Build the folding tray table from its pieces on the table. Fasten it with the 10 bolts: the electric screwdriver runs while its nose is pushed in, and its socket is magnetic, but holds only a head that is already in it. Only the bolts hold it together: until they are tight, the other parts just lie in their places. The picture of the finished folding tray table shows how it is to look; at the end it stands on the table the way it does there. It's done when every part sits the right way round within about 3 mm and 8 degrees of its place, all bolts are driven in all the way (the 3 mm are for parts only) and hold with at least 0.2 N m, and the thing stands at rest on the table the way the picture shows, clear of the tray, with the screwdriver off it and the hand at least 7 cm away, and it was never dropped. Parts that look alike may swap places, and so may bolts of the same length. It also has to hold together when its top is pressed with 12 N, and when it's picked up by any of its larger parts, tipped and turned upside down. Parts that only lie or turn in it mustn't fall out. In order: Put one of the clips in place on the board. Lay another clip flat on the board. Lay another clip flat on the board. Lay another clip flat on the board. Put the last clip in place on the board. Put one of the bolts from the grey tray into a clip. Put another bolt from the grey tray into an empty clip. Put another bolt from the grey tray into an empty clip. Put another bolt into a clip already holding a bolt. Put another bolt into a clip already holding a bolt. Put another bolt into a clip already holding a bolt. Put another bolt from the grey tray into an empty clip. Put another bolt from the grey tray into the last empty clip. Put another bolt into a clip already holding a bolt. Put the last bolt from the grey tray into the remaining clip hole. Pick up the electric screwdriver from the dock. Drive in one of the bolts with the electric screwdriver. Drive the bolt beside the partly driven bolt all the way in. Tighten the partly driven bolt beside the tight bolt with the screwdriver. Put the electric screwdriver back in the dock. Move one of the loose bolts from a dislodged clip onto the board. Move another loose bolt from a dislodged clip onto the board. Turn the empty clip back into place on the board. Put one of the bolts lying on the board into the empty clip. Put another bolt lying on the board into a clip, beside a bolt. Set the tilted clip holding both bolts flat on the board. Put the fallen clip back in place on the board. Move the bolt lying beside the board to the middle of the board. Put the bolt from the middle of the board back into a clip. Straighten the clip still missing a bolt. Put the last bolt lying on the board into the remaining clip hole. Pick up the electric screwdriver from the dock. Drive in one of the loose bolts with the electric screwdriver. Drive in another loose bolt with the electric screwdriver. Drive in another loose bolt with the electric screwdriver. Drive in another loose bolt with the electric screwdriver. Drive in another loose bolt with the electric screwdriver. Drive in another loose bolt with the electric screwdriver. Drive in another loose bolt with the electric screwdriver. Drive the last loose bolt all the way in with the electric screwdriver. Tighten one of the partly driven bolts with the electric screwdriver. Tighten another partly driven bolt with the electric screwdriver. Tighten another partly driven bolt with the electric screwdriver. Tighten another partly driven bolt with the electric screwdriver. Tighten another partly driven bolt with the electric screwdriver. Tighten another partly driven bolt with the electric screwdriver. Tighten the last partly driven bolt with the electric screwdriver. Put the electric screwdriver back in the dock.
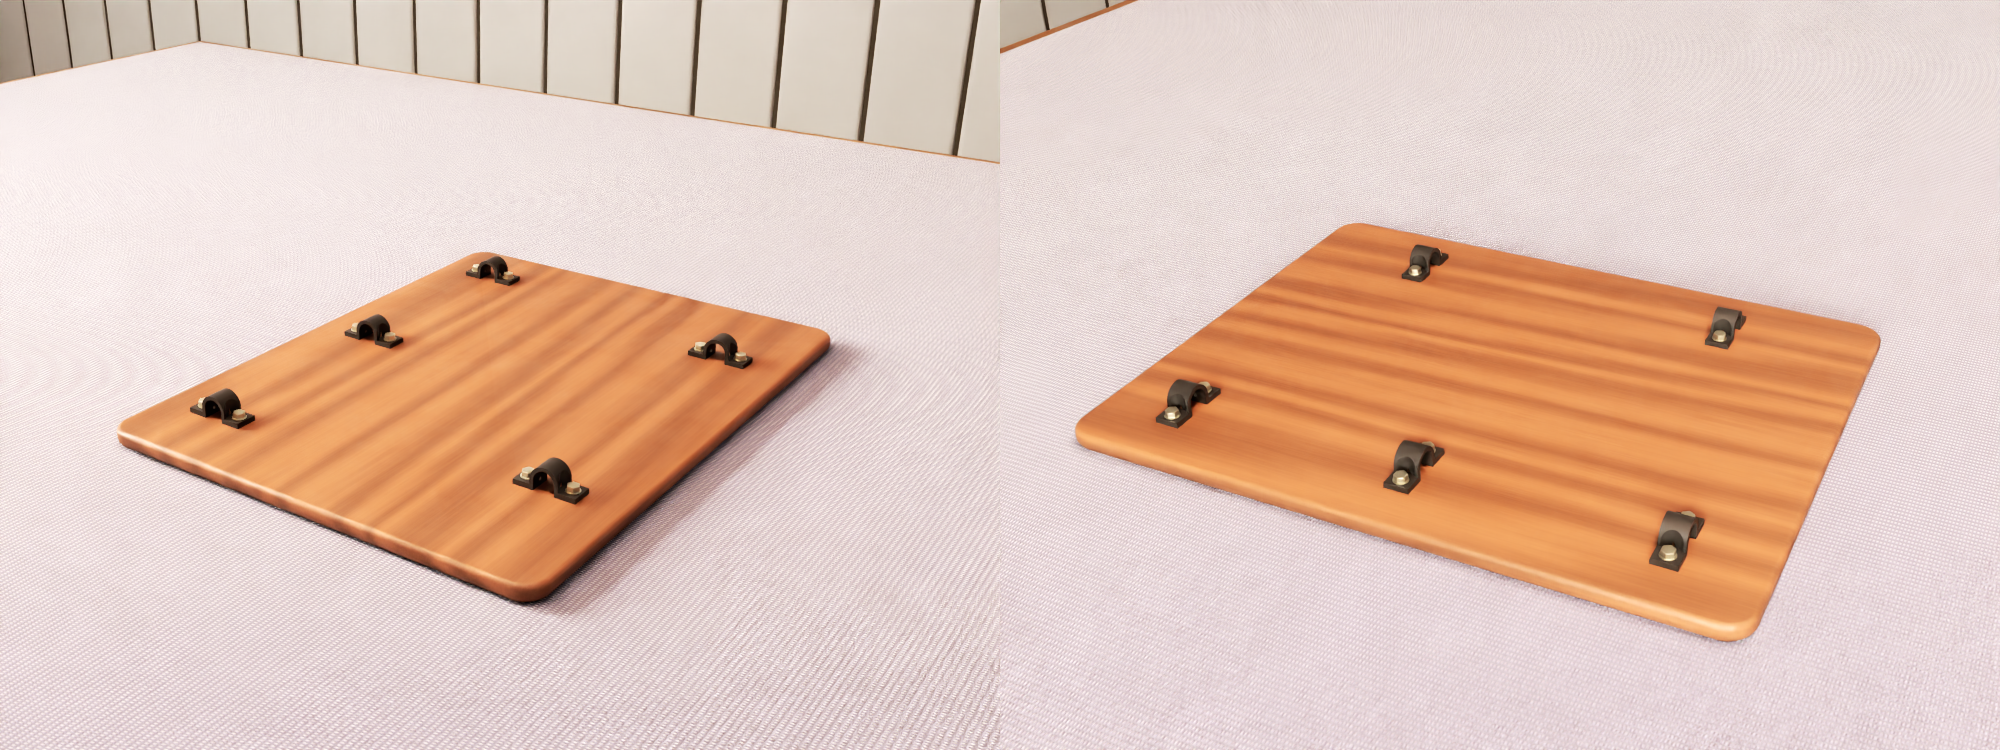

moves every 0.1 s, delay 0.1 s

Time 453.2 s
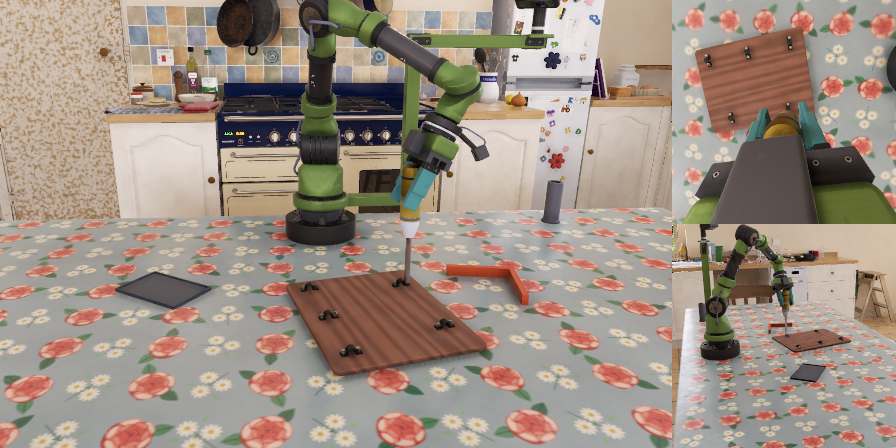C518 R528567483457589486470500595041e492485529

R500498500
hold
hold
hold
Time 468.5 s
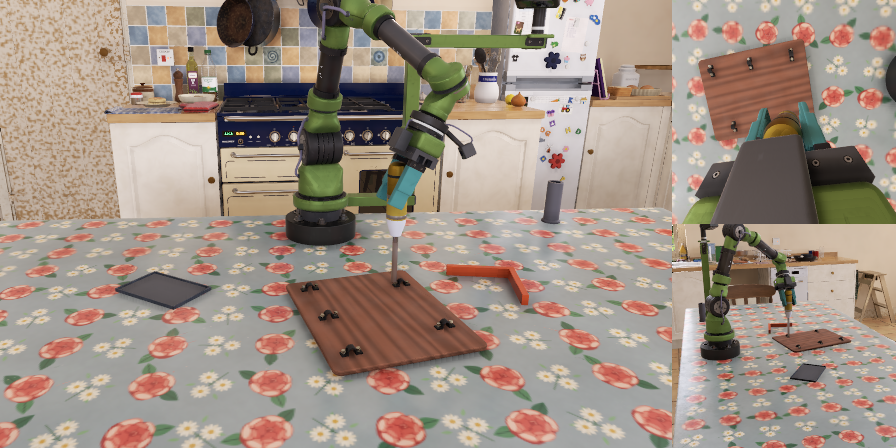C518 R522566481457589487470500595041e500481542

R500495500
R500493500
R500493501
R500494505
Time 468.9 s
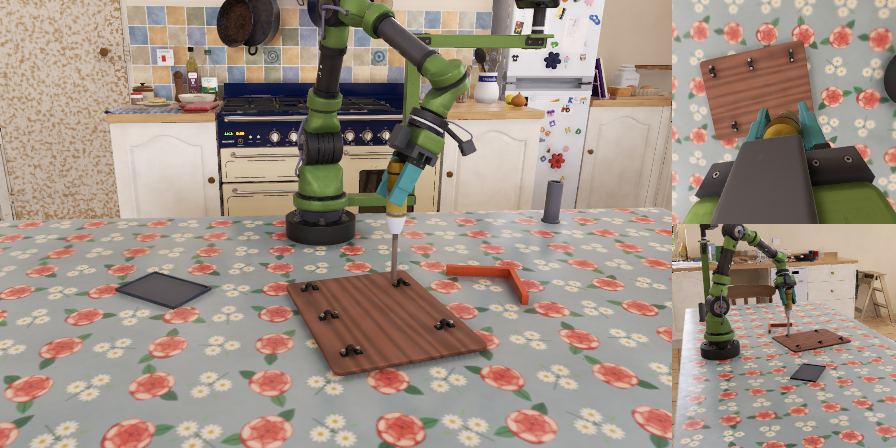C518 R521564481457589486470500595041e500481543

R500496509
R500498511
R500500509
hold
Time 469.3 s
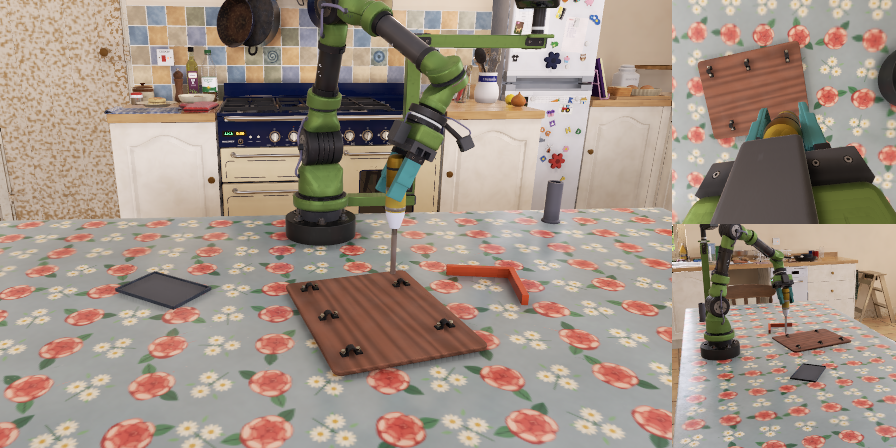C518 R521563485457589486470500595041e499480546

hold
hold
hold
Re505500505
hold
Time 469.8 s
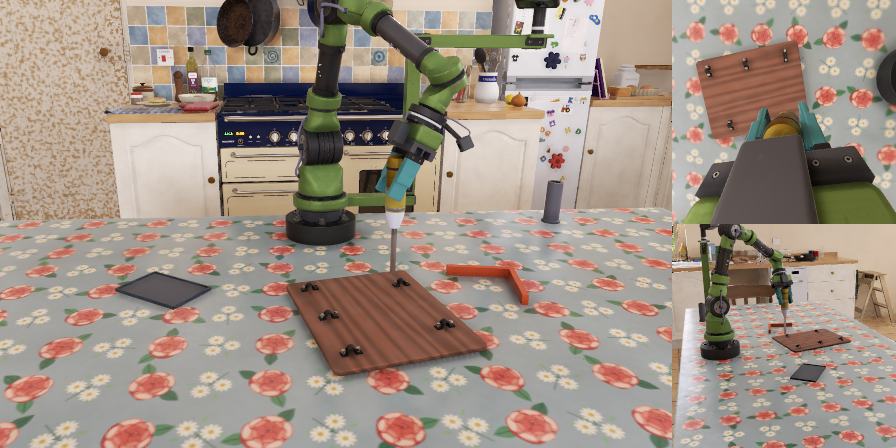C518 R521564485457589486470500595041e499480546

hold
hold
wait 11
R501499497
R502500493
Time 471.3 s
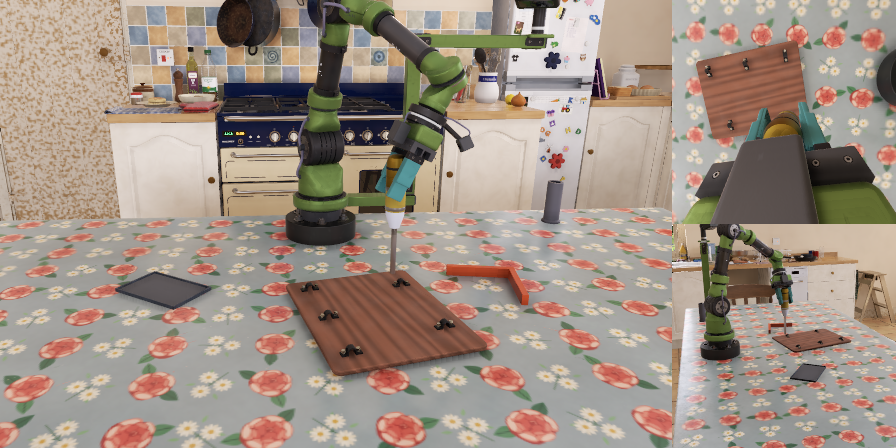C518 R521564485457589486470500595041e501480547

R503502492
R503502492
R502502494
R501503497
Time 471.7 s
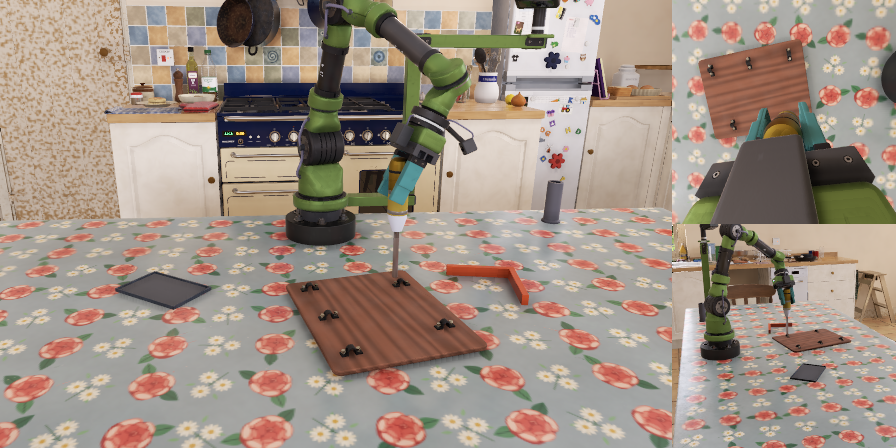C518 R522565482457589486470500595041e502481544

R501503499
R501503500
R500503501
R500502501
